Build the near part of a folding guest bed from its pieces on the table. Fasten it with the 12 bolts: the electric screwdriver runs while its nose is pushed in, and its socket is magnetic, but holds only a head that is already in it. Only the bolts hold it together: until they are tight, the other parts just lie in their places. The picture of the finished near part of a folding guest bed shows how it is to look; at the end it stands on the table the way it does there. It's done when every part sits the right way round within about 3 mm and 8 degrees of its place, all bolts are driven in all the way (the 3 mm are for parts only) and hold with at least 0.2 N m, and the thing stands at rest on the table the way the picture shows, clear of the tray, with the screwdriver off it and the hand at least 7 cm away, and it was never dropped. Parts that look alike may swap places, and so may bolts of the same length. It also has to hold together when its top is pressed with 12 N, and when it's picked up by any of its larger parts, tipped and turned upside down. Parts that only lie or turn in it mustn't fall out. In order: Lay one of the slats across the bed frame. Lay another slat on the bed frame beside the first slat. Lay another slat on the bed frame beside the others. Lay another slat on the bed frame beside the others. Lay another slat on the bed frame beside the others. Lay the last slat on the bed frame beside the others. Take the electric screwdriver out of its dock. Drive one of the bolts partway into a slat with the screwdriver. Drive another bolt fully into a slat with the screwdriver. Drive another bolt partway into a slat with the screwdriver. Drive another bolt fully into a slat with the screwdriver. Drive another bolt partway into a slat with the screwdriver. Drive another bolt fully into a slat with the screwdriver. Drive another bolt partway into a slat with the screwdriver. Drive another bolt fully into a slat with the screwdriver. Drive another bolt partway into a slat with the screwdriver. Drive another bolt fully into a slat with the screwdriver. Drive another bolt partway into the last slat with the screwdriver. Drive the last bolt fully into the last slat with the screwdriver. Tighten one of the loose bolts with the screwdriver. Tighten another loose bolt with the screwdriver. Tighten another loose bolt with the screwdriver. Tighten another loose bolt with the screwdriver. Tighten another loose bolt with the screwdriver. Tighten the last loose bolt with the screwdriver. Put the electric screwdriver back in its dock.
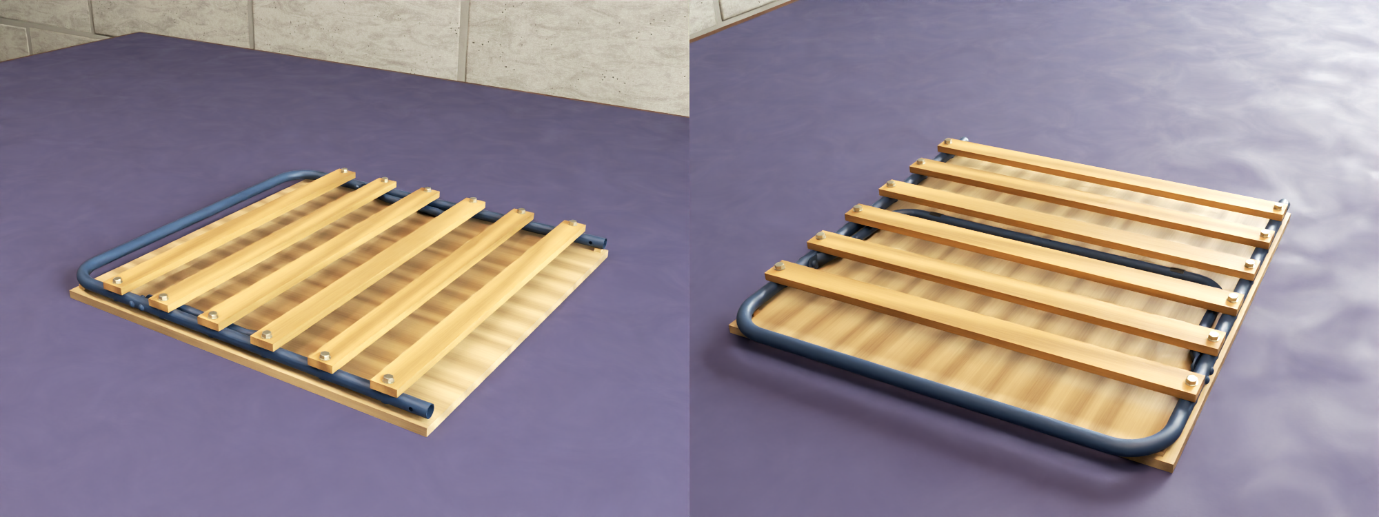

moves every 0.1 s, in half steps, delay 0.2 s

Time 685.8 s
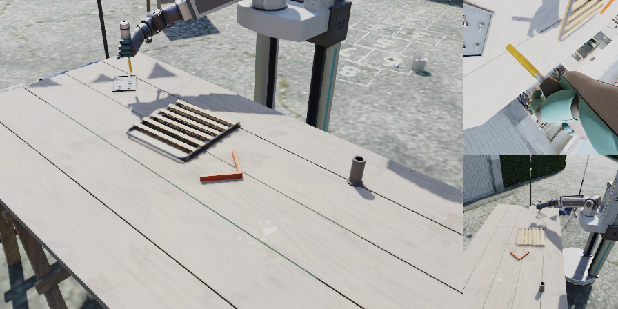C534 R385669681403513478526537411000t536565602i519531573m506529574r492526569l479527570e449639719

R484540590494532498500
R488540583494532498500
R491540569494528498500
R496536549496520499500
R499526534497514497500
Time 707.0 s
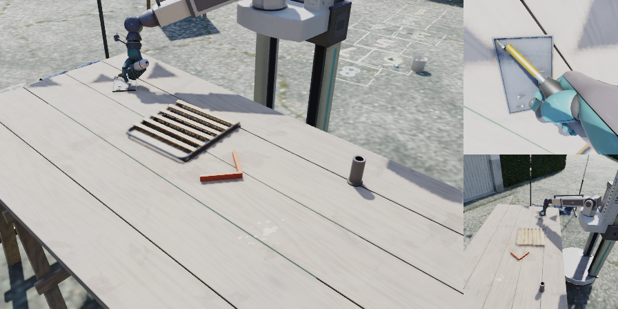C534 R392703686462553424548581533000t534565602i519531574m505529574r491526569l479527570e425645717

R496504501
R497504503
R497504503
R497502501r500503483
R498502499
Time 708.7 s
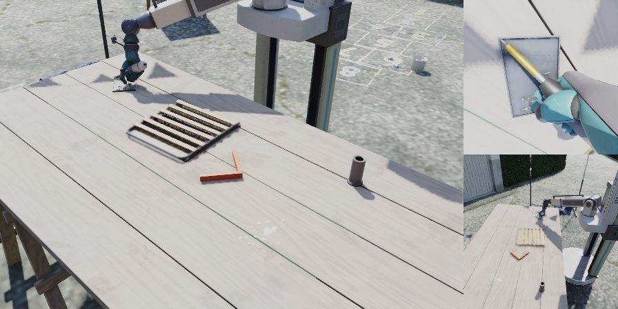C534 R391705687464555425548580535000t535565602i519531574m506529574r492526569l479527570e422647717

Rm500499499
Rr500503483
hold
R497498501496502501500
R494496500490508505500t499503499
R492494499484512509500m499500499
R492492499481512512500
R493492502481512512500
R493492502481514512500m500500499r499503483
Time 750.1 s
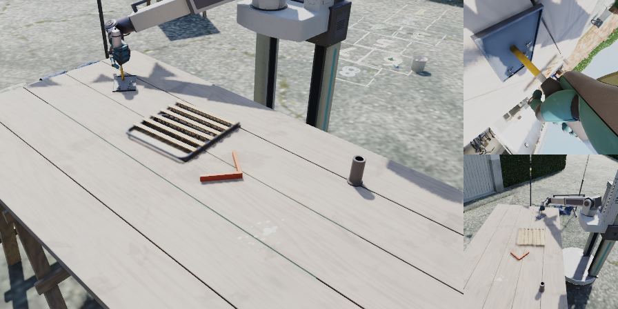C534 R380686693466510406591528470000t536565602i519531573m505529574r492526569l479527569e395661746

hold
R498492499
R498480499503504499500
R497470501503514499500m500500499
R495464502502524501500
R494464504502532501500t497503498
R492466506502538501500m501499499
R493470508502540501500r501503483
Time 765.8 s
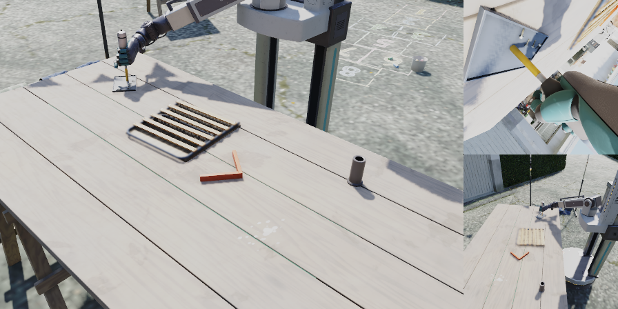C534 R377686698408513464539532414000t536565602i519531574m506529574r492526569l479527569e436656738

R499498491501458498500
R499498491501458498500
R499498491501460498500
R499498491499460497500
R500496494501462498500
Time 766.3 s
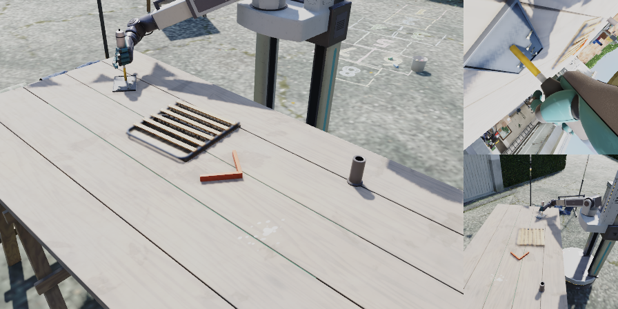C534 R377686695427513433567532433000t536565602i519532573m506529574r492526569l479527569e421657744

R499498496501464498500
R501498496501466498500m499500499
R501498496501468498500t498504498
R501498496501470498500
R501498496503474499500m500501499
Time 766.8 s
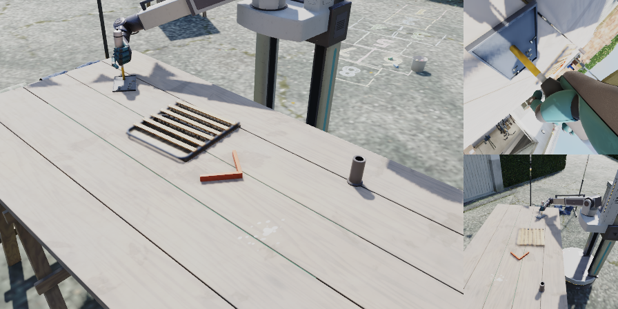C534 R379686694451513414585532457000t536565602i519532573m505529574r492526569l479527569e405658746

R501498498503480499500
hold
Ri500500490m501500499
Rt499503498
R501498498502500501500
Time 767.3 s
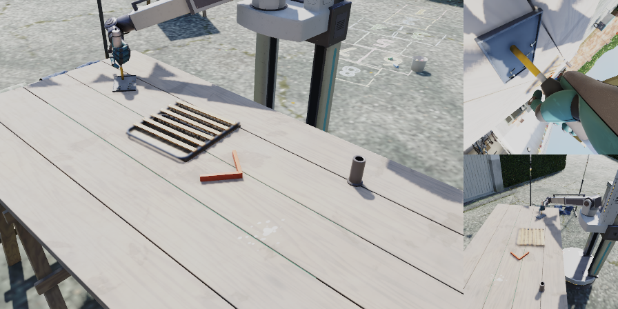C534 R380686694466513407591531472000t536565602i519532573m505529574r492526569l479527569e396659746

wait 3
Ri501500490
hold
hold
Rt498503499
Rm500499500
hold
hold
Rm500500499
hold
Rl504501481
hold
R499490497502502501500r500503484
R499476497502504501500
R497466501503514499500i501500491
R494464504503526499500
R492464506502534501500
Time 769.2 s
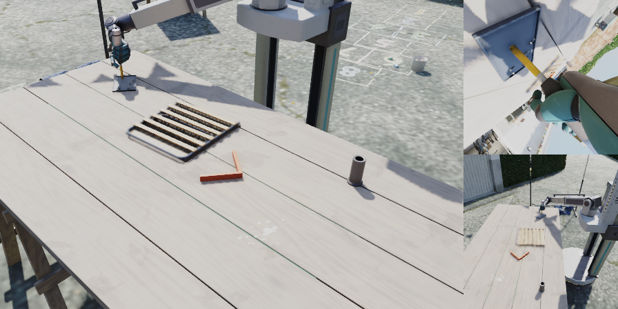C534 R379684693465513407590532471000t536565602i519532573m506528574r492526569l480527569e397657746

R492466506502538501500
R493470508500538500500
R493476508500538500500m500501499
R493484508502540501500
R495488509502540501500
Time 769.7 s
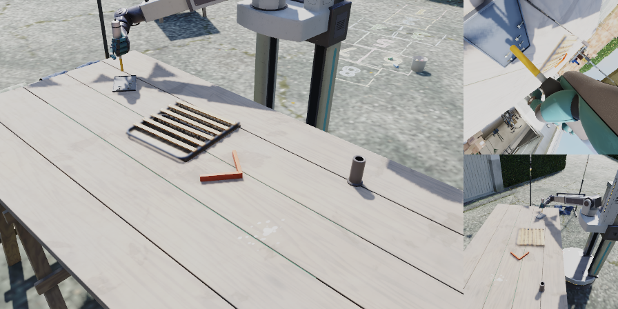C534 R377676695440514421578532447000t537565602i519532574m506529574r492526569l480527569e409649747

R495494509500540500500t497504498l503500482
R495498509501540498500
R497502509503540499500
R498506512502538501500l503500482
R500512513502538501500
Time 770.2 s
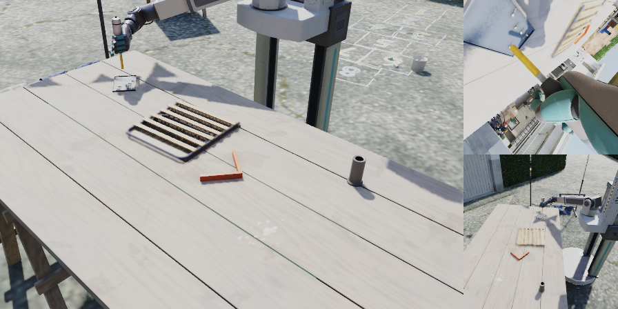C534 R374673699417513446555532423000t536565602i519532574m506529574r492526569l479527569e424646744

R501516511503540499500m500500499
R501522511501540498500
R502528511501538498500i501499491
R502530511503536499500m499499499
R503530510503530499500
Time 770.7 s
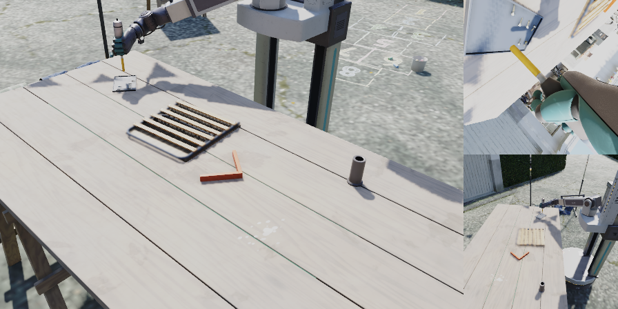C534 R373677703403513478525532409000t536565602i519532574m506529574r492526569l479527569e437648738

R502524505503522499500t498504497
R503518503501516498500m500500499
R502512501501510498500
R502508501501508498500
Rm501500499
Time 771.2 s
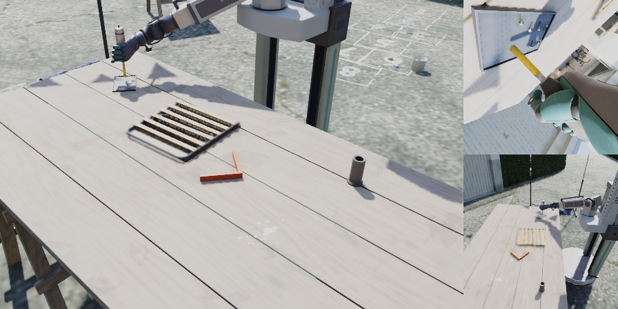C534 R373683707401513501503533406000t536566601i519531574m505529574r492526569l479527569e444653732

hold
Rt498503499
R499500497499500497500
hold
hold
hold
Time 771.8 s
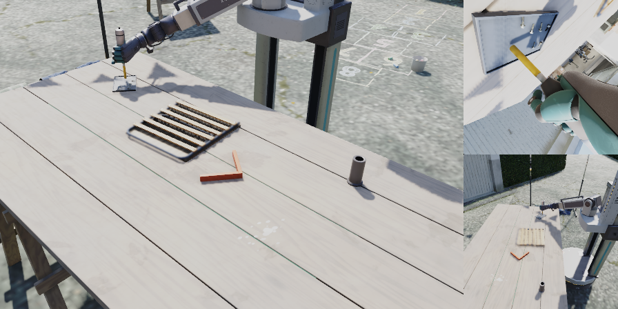C534 R373684707401513505500532405000t536565601i519531574m506529574r492526569l479527569e445654731

Rl504501481
hold
hold
Ri501500490
hold
hold
hold
Rr499503483
Rm499501499
hold
hold
Ri500500490l503500482
hold
hold
Rm501499499r500503483
hold
hold
Ri501500490
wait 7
Rt499503499
Ri502500490
hold
Rm500500499
Rt498503498
hold
hold
Ri501501490
Rm499501500
hold
Ri500500490
Rt498504498m500500499
hold
hold
hold
Rm501500499
hold
hold
Rm500499499
hold
Rl504501481
Rt497503498
hold
hold
Rm500500499
hold
hold
hold
hold
Rl503500482
Ri501500490r500503484
hold
hold
Rt498503499
hold
hold
Rm500501499
hold
hold
Ri502500490
Rm500500499
hold
Rt498503498
R504494495
R508486488m500499499
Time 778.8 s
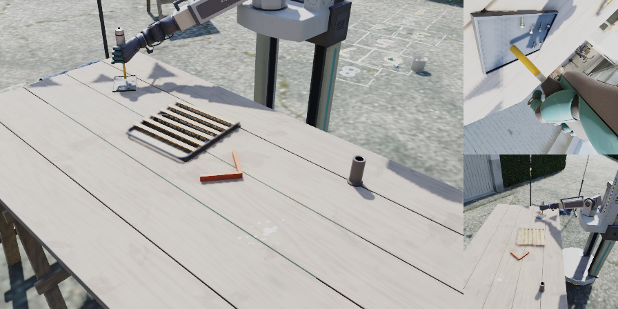C534 R373684707401513505500532405000t536565602i519531574m506529574r492526569l479527569e445654731

R517480476501498498500i501500490
R528478463501496498500
R531486460499494497500
R527504465
R520516473
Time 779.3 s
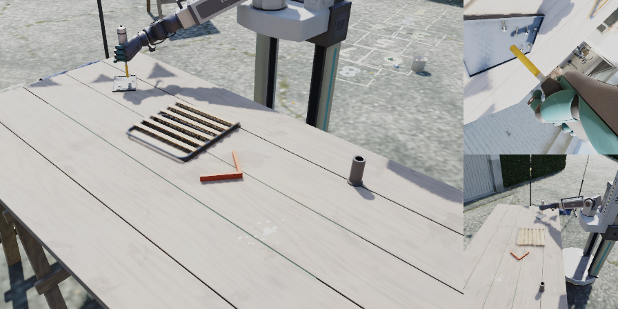C534 R378681701401514503502532405000t536565601i519531574m506529574r492526569l479527569e448651728

R513516481501498498500
R508512488i500500490
R505508491501498498500t499503499
R503506492
hold
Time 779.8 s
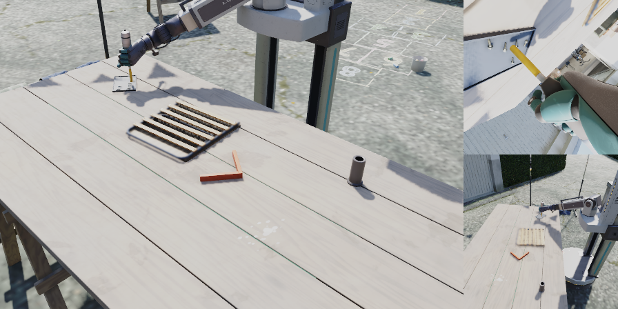C534 R382684696401514501503532405000t536565601i519531574m506529574r492526569l479527569e452653724

hold
hold
hold
Rm500500499
Rt498504498
Ri501500490
hold
hold
hold
hold
Rr499503483
Rm500501499
hold
Rt497504498
hold
Rl503500481
hold
Rt498504497m500500499r500503483
hold
Rm500499499
hold
Rl504501481
hold
hold
Rt498503499
Rl504500482
Rl502502480
hold
hold
Rt498503498
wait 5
Rl503501479
hold
R495498502501502498500
R489498507501506498500m500500498
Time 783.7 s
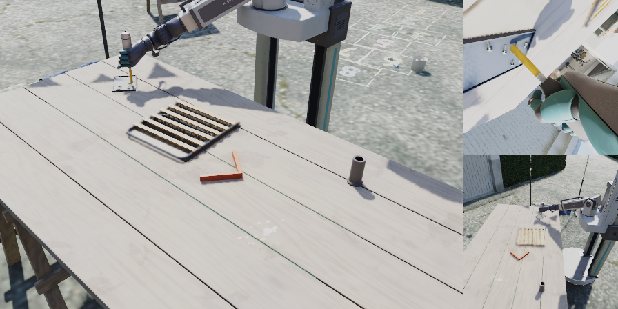C534 R382684695401514501504532405000t536565601i519531574m506529574r492526569l479527569e452653723

R484498509500508500500
R483500507500508500500
R488502504499506497500
R496504501499504497500
R498506499m500500499
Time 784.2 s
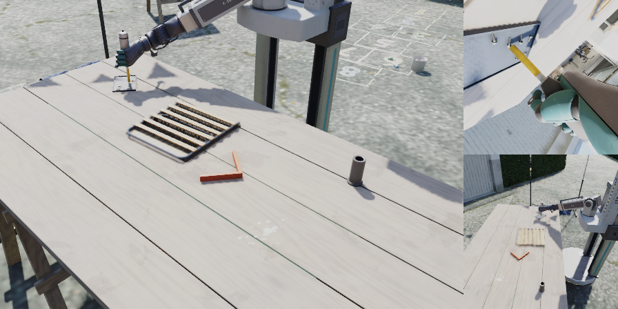C534 R379684697401513506499532405000t536565601i519531574m505529574r492526569l479527569e450654723

R501508498
R500506500
Rt498502499
hold
R499502497
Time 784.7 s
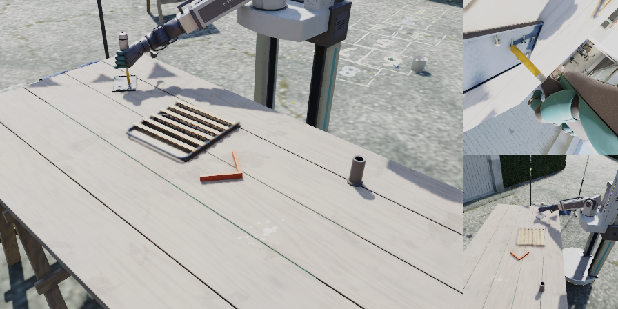C534 R378686698401514507498532405000t536565601i519531574m505529574r492526569l479527569e450655723

hold
Rt498503499
hold
Rr500503484
hold
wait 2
